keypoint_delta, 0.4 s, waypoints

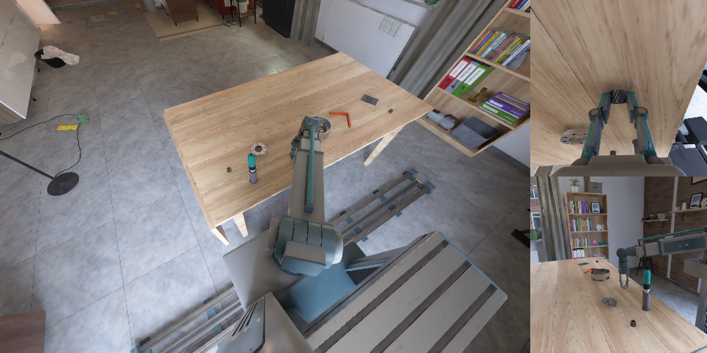R 164 812 631, -22 97 -7, 31 0 -95, 26. Base. Camera 844, 0 85 52, 100 0 0

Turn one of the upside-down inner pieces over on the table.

R540518514431468466424469487 B500500500
